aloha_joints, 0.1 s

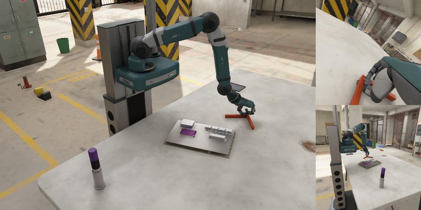R joints -47 65 105 -36 10, 430 431 19, 3 19 -98, 77 62 14, 0, tips 18 39 106, 19 52 108, 7 44 69. Torso joints 716. Base. Camera 1082 -789 815, -67 57 -48, 67 74 -4
[-0.824, 1.134, 1.832, -0.621, 0.183, 0.00, 0.018, 0.039, 0.106, 0.019, 0.052, 0.108, 0.007, 0.044, 0.069, 0.716, 0.000, 0.000, 0.000]

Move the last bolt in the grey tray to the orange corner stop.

[-0.822, 1.137, 1.828, -0.617, 0.180, 0.00, 0.018, 0.041, 0.106, 0.020, 0.049, 0.107, 0.007, 0.044, 0.069, 0.716, 0.000, 0.000, 0.000]
